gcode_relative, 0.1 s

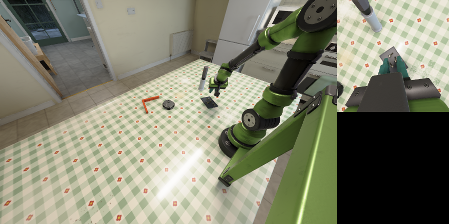R 281 -196 103, 27 -39 -88, -79 -62 4, 23. Camera 38 445 547, 50 -47 -73, -69 -73 0

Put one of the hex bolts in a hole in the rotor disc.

G91 G1 X-0.9 Y-0.5 Z-3.9 A0.0 B-0.6 C-1.2 S23.2
